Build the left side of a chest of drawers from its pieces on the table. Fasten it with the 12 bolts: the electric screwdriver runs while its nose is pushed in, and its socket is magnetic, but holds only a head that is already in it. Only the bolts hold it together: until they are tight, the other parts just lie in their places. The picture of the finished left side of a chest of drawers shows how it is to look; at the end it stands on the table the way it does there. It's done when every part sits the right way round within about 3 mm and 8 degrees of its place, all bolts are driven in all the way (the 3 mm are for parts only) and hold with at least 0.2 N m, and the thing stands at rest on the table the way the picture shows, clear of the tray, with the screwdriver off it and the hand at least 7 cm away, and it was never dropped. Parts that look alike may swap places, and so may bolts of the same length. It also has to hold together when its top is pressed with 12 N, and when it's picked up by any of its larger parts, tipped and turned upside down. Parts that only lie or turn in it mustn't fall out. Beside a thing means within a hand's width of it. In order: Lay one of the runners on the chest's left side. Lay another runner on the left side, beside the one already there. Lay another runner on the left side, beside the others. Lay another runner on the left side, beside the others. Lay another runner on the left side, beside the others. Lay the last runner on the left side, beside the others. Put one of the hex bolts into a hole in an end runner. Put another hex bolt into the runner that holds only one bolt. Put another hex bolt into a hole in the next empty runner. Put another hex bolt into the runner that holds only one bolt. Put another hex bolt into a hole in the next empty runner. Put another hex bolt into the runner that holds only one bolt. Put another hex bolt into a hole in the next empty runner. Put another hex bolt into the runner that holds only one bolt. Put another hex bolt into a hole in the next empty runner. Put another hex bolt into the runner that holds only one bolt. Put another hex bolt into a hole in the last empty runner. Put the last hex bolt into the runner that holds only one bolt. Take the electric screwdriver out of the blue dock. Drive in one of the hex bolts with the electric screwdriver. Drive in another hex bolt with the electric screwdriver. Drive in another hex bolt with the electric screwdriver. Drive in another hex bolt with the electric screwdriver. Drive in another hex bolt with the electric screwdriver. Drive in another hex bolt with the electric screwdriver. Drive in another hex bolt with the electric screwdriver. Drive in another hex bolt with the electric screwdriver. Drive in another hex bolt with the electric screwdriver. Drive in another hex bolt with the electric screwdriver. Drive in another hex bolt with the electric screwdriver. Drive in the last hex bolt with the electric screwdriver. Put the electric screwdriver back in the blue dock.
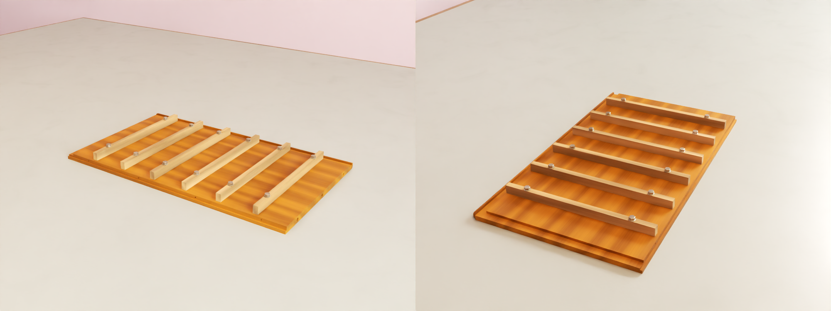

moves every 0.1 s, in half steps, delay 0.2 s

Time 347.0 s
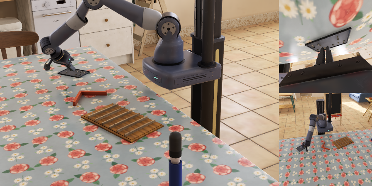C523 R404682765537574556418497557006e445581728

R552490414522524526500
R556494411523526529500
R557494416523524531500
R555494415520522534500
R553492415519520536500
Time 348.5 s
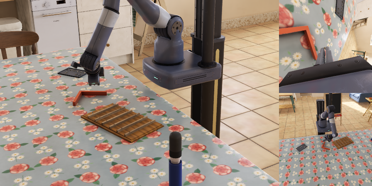C523 R444674696498567574503426567006e475560678

R555498411480514551500
R552498412477516550500
R555496411471518548500
R554496413467520547500
R551496418464520542500
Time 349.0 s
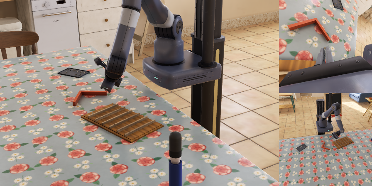C523 R458673671473570566543448573006e494557666

R545500423463520538500
R536510441470518529500
R525522459476514519500
R512530476487506511500
R504532491495502505500
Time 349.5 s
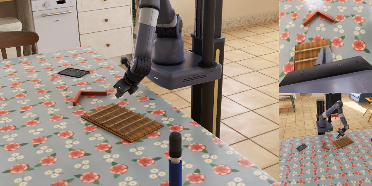C523 R471674650456574551569492572006e509556659

R502524499
R501514502
hold
R499502502
R499500502
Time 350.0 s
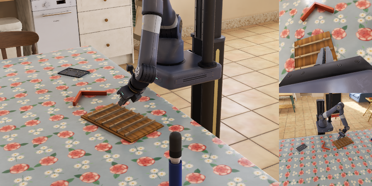C523 R473681646454575547571500570006e510561655

hold
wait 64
R499500502
R499508504
R499516504
R499512504
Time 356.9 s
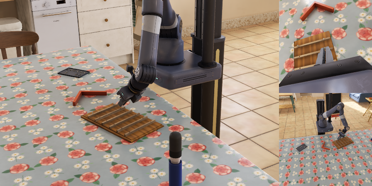C523 R473681646454575547571500570006e510561655

hold
R501498502
hold
hold
hold
hold
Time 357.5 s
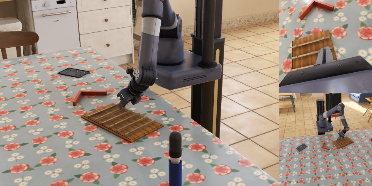C523 R473683647454575547571500570006e509563654

hold
R499500502
R499504502
R499508502
R500508500
R500508500
R499508502
R499508502
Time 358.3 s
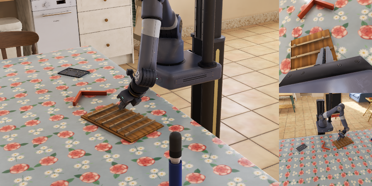C523 R473685646454575547571500570006e509564653

hold
hold
hold
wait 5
R499500502498500499514
R499500502498500499510
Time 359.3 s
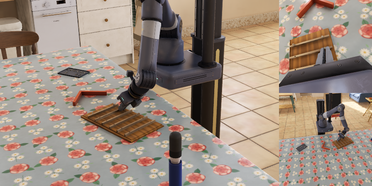C523 R473686646454575548571500570006e509565652

hold
hold
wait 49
R499496502
R499488502
R499476504
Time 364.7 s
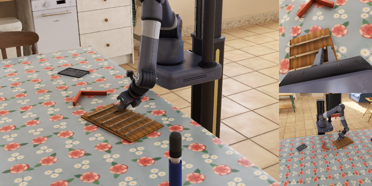C523 R473687646454575547571500570016e509565652

R499462504502500501500
R494456513507496496500
R485456527514490487500
R473466547522486479500
R464480565529480470500
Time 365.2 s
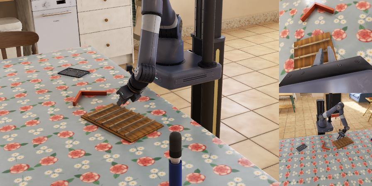C523 R472678648455575549570496572016e508558658

R456490579534476464500
R452494587534474459500
R452496587533476455500
R452494587529478454500
R454494587525478453500
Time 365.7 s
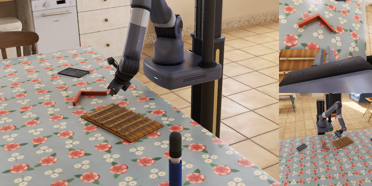C523 R462674665466573560549460577016e499556664

R453494591521480452500
R453496593518482449500
R453500591511482449500
R452500587506482452500
R450498586505482452500
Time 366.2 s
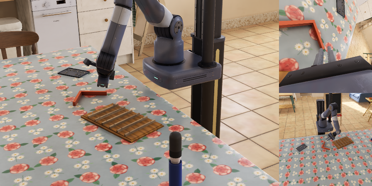C523 R449673690486570570508430571016e482556675

R450496586502482453500
R450496588498482454500
R452496589495482455500
R453496585492480459500
R451496584490478460500
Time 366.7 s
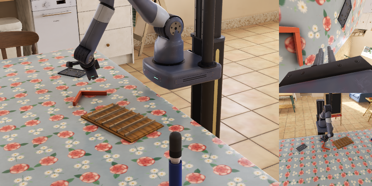C523 R436673714507570571464435567016e468558692

R452498587490478460500
R452498587487476462500
R450498586485474463500
R452500587484472465500
R455502585486472467500
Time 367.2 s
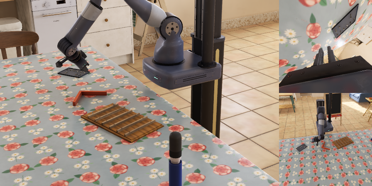C523 R423672738521572567431463562016e458561709

R458504580487474472500
R466510567488476476500
R475520549490482483504
R485530527494488490500
R493536513
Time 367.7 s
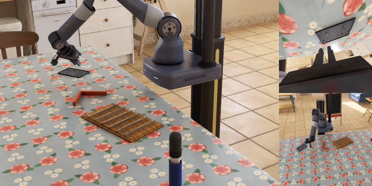C523 R411674760527574562411494545016e452568724

R497538503500498500497
R500530500
R502520501
R502510501
hold
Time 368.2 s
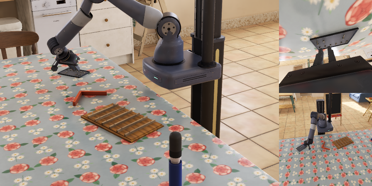C523 R408683764527574561409500541017e448575726

hold
hold
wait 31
R501500498500500500497
R501504498
R499508498500502500500
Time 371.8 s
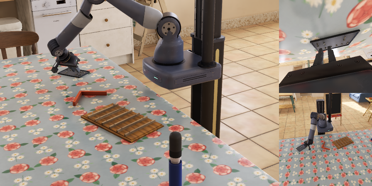C523 R409684764527574561409499541017e447576726

R499512498
R501512498
R502510501
R502508501500500500503
hold
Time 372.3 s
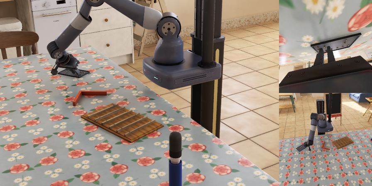C523 R408688763528574561409500542014e446579726

R500500500500500500483
hold
hold
hold
hold
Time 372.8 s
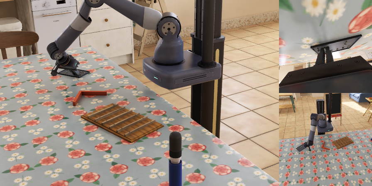C523 R408688763528574561409500542007e446580726

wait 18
R502498501
R502492501
R502482501
R503470497499502502500
R505460489501504502500
R510460470506508508500
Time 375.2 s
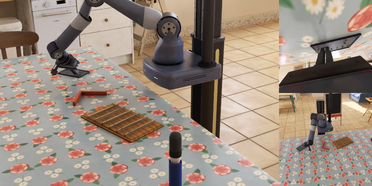C523 R408686763528574561409500542006e446578726

R518466449509512515500
R524478432511516520500
R528488418514518524500
R532494409515520529500
R535494408514520533500
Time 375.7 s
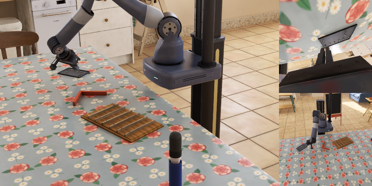C523 R411678753526573563414488549006e451570719

R535496408512520534500
R533496407512518534500
R533492405509518536500
R536492404509516537500
R535494406506516539500
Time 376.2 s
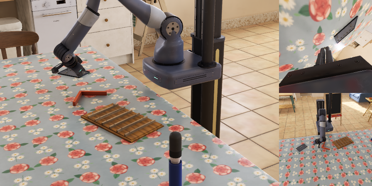C523 R419677727515570570432456559006e457566701

R533498405503516542500
R533498407501516544500
R535494408498516545500
R535492408495518544500
R533494407492518545500
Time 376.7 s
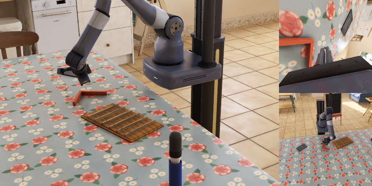C523 R428675700499569573464432564006e467564683

R531496407488518546500
R533496407486518546500
R533496407482520545500
R531496407478522544500
R528496408476524543500
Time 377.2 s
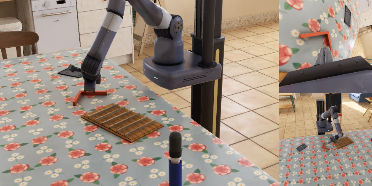C523 R437674674480570569506431572006e480563669

R531496407474524543500
R533494407470526544500
R530492411466526541500
R529494415468526537500
R529500421469526533500
